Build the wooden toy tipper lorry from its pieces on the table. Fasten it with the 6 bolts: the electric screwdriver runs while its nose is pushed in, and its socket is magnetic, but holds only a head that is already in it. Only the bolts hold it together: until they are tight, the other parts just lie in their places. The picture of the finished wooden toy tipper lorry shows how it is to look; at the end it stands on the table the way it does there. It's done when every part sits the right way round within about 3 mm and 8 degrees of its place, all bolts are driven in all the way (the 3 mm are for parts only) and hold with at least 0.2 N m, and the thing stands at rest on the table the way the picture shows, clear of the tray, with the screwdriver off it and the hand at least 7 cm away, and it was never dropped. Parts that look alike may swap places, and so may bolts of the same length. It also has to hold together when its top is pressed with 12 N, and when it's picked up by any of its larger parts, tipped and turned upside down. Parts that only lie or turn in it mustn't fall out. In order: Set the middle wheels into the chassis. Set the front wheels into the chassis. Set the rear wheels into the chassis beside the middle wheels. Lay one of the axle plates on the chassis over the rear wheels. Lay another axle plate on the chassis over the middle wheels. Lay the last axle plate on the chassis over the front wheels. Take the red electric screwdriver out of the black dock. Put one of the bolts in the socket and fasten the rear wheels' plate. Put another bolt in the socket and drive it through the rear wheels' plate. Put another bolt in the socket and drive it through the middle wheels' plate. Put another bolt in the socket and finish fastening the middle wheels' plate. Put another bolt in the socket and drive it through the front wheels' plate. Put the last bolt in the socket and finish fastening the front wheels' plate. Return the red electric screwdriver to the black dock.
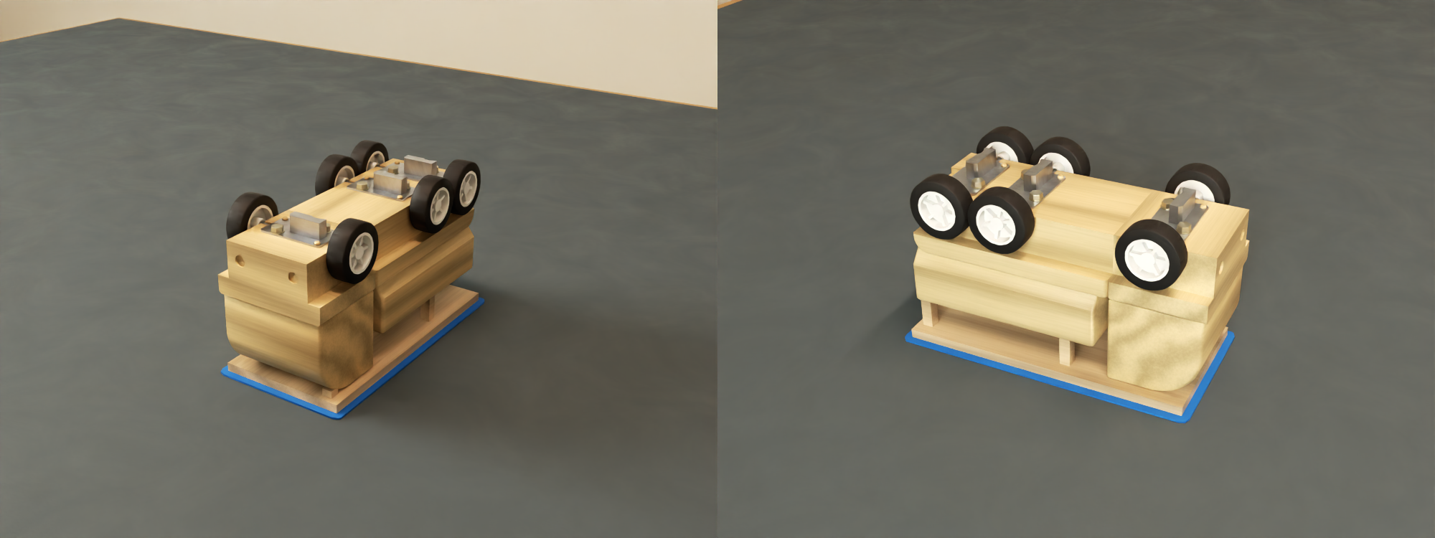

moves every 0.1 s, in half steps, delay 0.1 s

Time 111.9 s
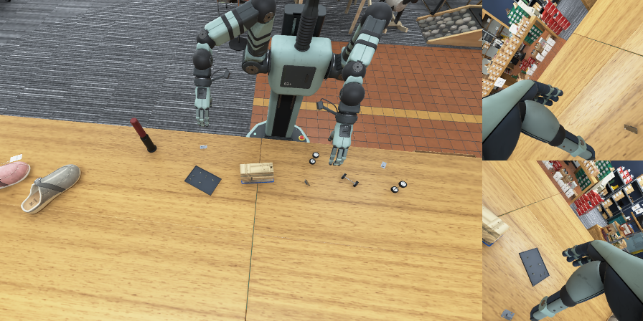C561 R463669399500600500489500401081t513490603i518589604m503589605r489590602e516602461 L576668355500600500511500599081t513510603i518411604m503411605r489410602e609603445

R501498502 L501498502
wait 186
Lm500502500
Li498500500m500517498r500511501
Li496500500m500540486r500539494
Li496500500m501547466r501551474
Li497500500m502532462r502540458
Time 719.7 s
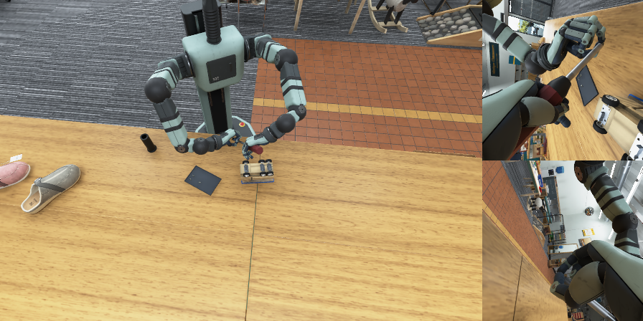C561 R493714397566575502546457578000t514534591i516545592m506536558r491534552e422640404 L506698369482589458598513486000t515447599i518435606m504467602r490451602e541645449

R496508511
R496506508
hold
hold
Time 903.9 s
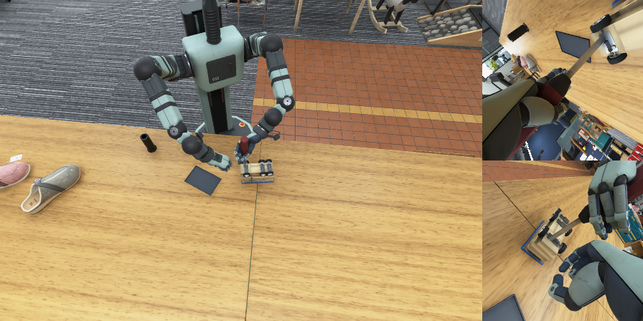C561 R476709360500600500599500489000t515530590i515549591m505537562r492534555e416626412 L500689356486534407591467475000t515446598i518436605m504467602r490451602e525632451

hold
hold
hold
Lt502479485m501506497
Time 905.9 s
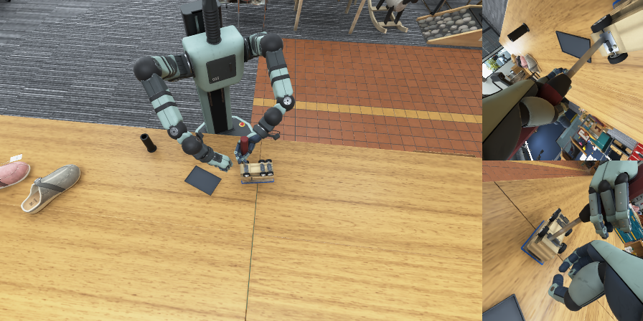C561 R476709360500600500599500489000t515530590i515549591m505537562r492534555e416626412 L500689357487534407591467475000t515446598i518436605m504467602r490451602e525631452

L503468510
L508468519i499507500
hold
L501492507
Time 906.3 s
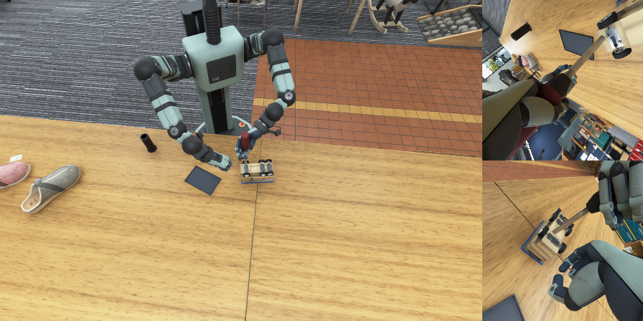C561 R477709361500600500599500489000t515530590i515549591m505537562r492534555e416626412 L500684358487533407591467475000t515446598i518436605m504467602r490451602e526628454

Li500508499
hold
L501498504
hold
Li500506500
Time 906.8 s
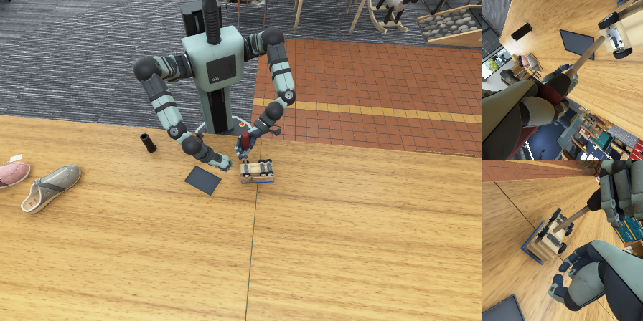C561 R476709360500600500599500489000t515530590i515549591m505537562r492534555e416626412 L500684358487534407591467475000t515446598i517437605m504467602r490451602e526627455

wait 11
Lm501507496
hold
hold
hold
hold
hold
hold
hold
hold
hold
Li501507500
hold
hold
Li500508499
hold
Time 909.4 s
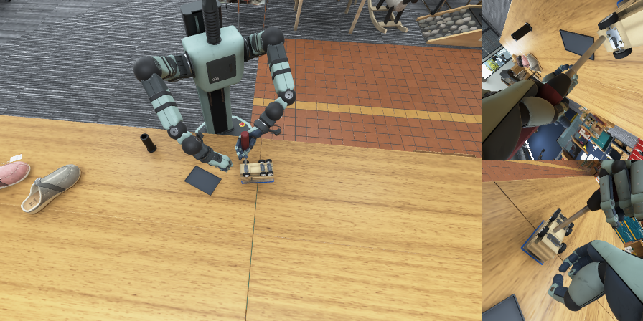C561 R476709360500600500599500489000t515530590i515549591m505537562r492534555e416626412 L500684358487534407591467475000t515446598i518437605m504467602r490451602e526627455

hold
Li500506500
hold
hold
hold
hold
hold
hold
hold
hold
Lt500479486
hold
Lt501478485
Lt502476483
hold
hold
Lt502478484
hold
hold
Lt501479485i500507499
Lt501480486
hold
hold
Li500506500
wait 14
L499486514t502479486
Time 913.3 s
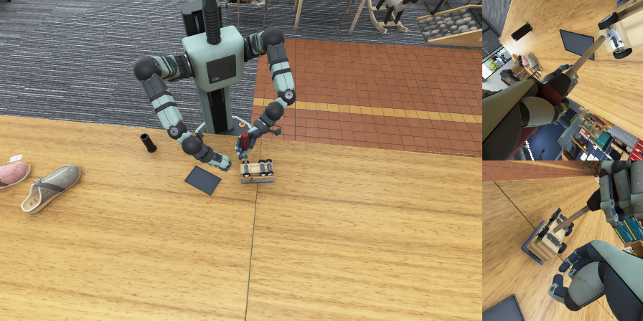C561 R476709360500600500599500489000t515530590i515549591m505537562r492534555e416626412 L500684358487534407591467475000t515446598i518436605m504467602r490451602e526627455

L498472530
L495462551t502478485
L493460570t502476483
L491464574498500501500
